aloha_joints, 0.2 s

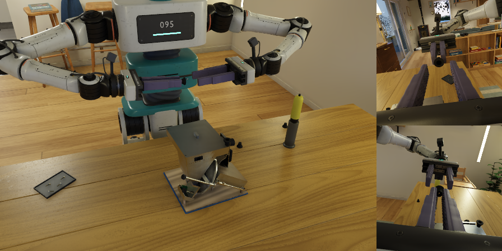R joints 75 68 -91 125 -7 33 -101, 350 -22 341, -1 100 -7, 100 1 0, 12. L joints 63 73 -79 125 -12 37 -96, 349 50 343, 1 -100 -7, -100 -1 0, 44. Torso joints 385. Base. Camera 1229 -258 753, -81 25 -53, 30 96 0
[1.105, 1.272, -1.371, 2.188, -0.207, 0.640, -1.683, 0.34, 1.303, 1.181, -1.593, 2.177, -0.119, 0.568, -1.758, 0.09, 0.385, 0.000, 0.000, 0.000]

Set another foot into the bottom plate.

[1.106, 1.270, -1.371, 2.190, -0.209, 0.636, -1.682, 0.34, 1.303, 1.181, -1.593, 2.177, -0.120, 0.568, -1.757, 0.07, 0.385, 0.000, 0.000, 0.000]
